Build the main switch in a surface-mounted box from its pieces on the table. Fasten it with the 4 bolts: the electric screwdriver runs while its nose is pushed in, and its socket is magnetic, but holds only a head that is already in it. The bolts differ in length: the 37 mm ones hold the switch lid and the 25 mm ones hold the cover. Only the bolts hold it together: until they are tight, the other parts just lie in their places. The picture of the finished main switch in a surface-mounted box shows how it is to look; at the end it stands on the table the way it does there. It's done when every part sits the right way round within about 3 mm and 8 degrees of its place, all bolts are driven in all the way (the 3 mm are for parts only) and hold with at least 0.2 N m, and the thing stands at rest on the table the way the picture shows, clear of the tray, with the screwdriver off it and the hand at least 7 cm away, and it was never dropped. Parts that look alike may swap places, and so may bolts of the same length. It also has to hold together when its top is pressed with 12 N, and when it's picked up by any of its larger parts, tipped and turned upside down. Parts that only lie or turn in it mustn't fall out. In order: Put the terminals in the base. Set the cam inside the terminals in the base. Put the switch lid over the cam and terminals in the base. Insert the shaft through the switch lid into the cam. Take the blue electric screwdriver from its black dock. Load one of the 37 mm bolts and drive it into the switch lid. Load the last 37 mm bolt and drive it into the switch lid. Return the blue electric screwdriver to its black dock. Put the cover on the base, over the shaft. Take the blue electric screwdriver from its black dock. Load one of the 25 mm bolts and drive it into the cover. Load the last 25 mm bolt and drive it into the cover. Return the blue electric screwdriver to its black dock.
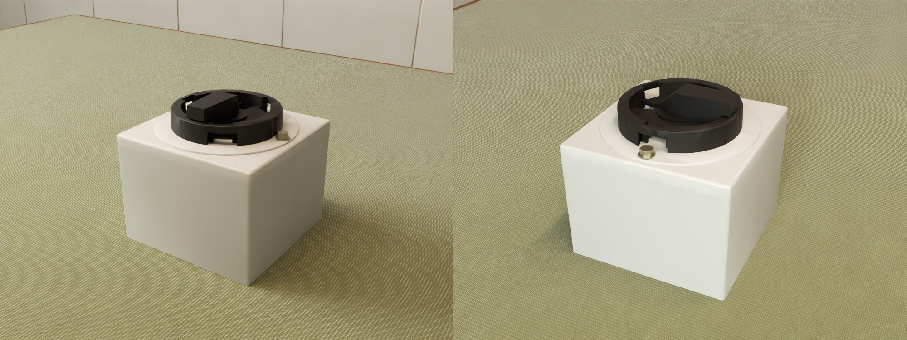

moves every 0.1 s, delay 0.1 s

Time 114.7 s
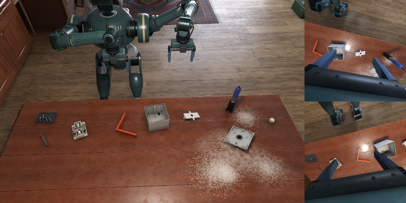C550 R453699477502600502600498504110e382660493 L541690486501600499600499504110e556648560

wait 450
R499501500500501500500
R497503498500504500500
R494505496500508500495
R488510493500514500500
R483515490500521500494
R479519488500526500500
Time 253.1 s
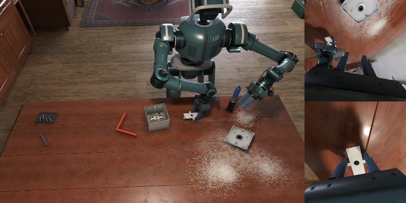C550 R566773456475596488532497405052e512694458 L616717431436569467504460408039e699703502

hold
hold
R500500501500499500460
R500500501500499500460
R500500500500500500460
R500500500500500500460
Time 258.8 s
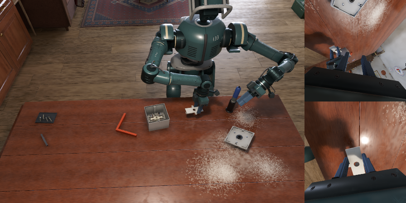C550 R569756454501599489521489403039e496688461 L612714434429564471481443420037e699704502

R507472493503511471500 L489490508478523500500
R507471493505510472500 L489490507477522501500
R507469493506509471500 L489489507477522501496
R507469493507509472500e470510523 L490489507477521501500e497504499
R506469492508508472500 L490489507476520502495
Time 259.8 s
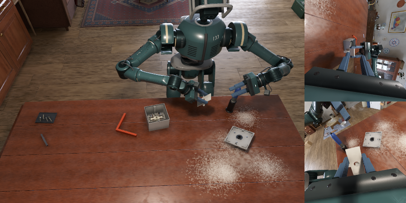C550 R577722447587549495484517403039e463701483 L602703443410542487456413524032e695712501

R503466492514502472500 L490489507472516505496
R503466493514500472500 L488490508473514505500
R502466493513498472500 L486491507475512505500
R501469494512497475500 L481496505481509504500
R501473494511497478500 L477501503489505503500
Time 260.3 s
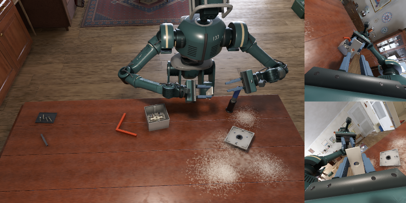C550 R579702443600499499500548412039e466717487 L595698447405530494476437574028e690719498

R501480496508497484500 L480503502
R500488498505498490500 L486503501499501500500
R500494500502499495500 L493502500
hold
R501500500 L500500500
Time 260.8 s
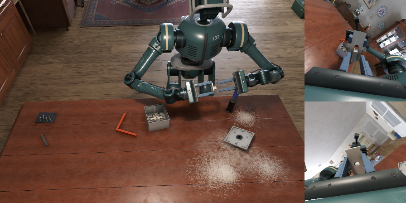C550 R579693441596473501517557419039e472727488 L587699447404527497481444581028e685722494

hold
hold
hold
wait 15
L498500500
L496501500
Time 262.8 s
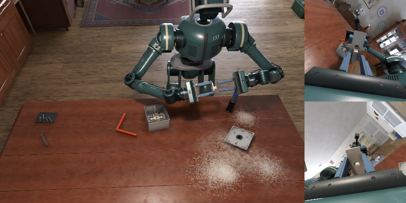C550 R579693441596473501517557419039e472727487 L586699447404527496481444581028e685722494

L492503500
L489504501
L488503500
L491502500
L494502500
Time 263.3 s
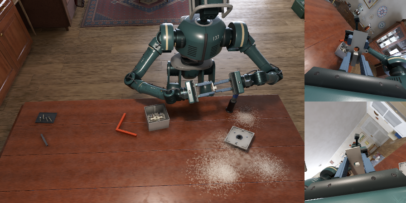C550 R579693441596473501517557419039e472727487 L582700447404527497481444581028e683723492

hold
hold
L501500500500500500472
hold
hold
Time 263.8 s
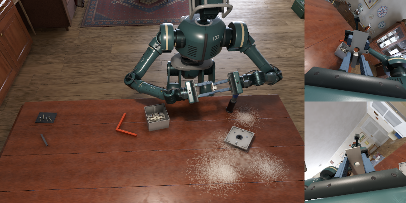C550 R579693441596473501517557419039e472727487 L581701447404527496481444581022e682723492

hold
hold
hold
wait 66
R500500500500500500514
R500500500500500500510
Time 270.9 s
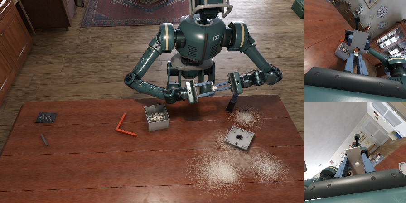C550 R579693441596473501517557419039e472727487 L581701447404527496481444581011e682723492

hold
hold
R498500500
R493502500
R487504500
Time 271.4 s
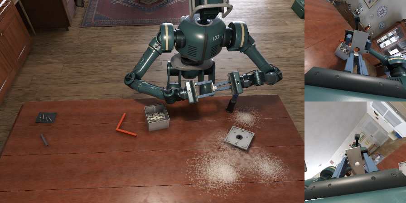C550 R578693441596473501517557419049e472727488 L581701447404527496481444581011e682723492

R477506500
R472507499 L501500499500499499500
R477507499 L505501498500498497500
R487504499 L512502497499498494500
R495502500 L521503495499496489500
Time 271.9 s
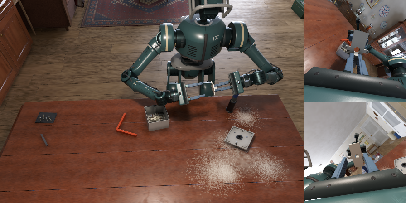C550 R567696440596473501517557420049e467727494 L582701447405530495478445580011e683722492

L530504492499494483500
L539506490499493478500
L547508489499491475500
L550507489499490474500
L550506490498491474500
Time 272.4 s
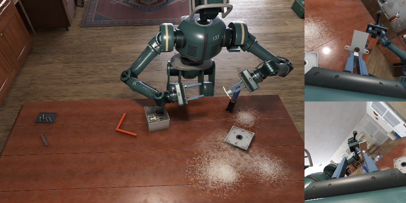C550 R566696440596473501517557420049e466727494 L603704442424563482449460576011e692709494

L550505489498491474500
L551505489499491473500
L550504490499491474500
L549503491498491475500
L543502492499492478500
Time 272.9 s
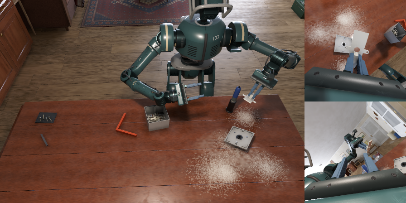C550 R566696440596473501517557420049e466727494 L631707437467590471425493565011e696696496

L534502493499494482500
L522502495499496488500
L512501498500498493500
L505501499
hold
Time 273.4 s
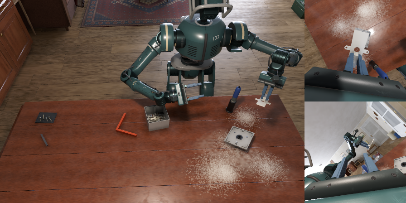C550 R566696440596473501517557419049e466727494 L645707435492594468420513559011e697692496

hold
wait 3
B500498500
B500495500
B500493500
B500491500
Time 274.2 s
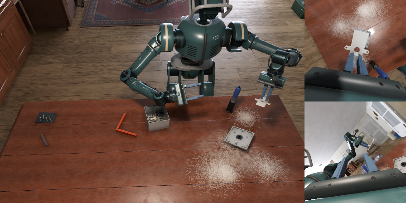C550 R565696440596473501517557419049e465727494 L644708434492594468420513559011e696692496

B500488500
B500486500
B500484500
B500482500
B500479500
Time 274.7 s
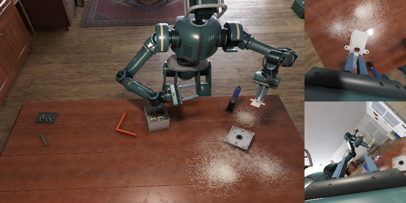C550 R558696440596473501517557420049e458727494 L637707434492594468420513559011e689692496

B500477500
B500476500
B500474500
B500472500
B500470500
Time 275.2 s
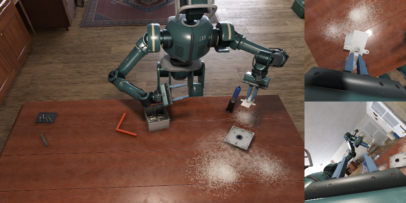C550 R546696439596473501517557420049e446727494 L624708434492594468420513559011e676692495

B500469500
B500467500
B500466500
B500465500
B500464500
